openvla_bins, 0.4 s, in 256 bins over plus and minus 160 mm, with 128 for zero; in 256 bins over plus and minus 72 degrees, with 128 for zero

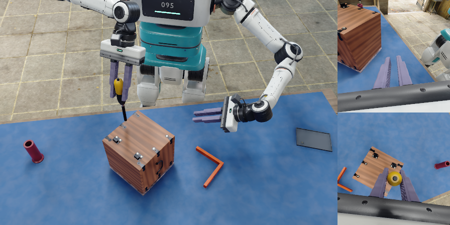R -161 -56 955, -16 89 42, -94 -26 21, 30. L 112 17 1173, -82 9 57, 20 -88 42, 16. Base. Camera 1091, 1 -63 -78

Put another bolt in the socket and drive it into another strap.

126 138 136 127 130 129 0 202 140 139 138 139 103 32 128 128 128
